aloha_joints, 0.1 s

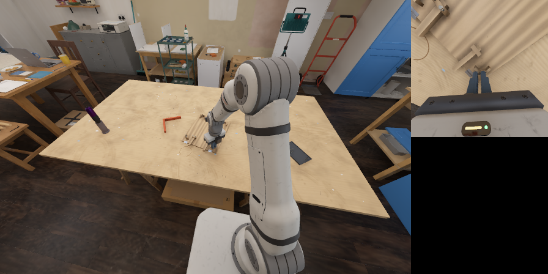R joints -25 30 114 -2 33 164, 504 207 39, 5 1 -100, 68 -74 3, 6. Torso joints 405. Base. Head 10 48. Camera 1 164 675, 66 12 -74, 18 -98 0
[-0.443, 0.530, 1.993, -0.031, 0.577, 2.862, 0.06, 0.405, 0.000, 0.000, 0.000, 0.182, 0.836]

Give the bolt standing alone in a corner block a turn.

[-0.443, 0.528, 1.994, -0.031, 0.574, 2.862, 0.00, 0.405, 0.000, 0.000, 0.000, 0.182, 0.836]
